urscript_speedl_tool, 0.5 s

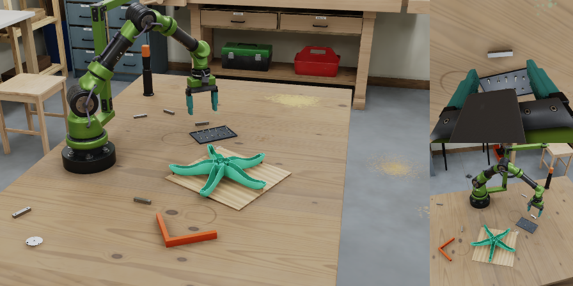R -50 741 1818, 3 100 -4, 93 -1 37, 84. Camera 809, 0 44 90, 100 1 0

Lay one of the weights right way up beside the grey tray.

speedl(in_tool([0.002, 0.000, 0.059, 0.02, 0.09, 0.19]), a=5)
rq_move(27)
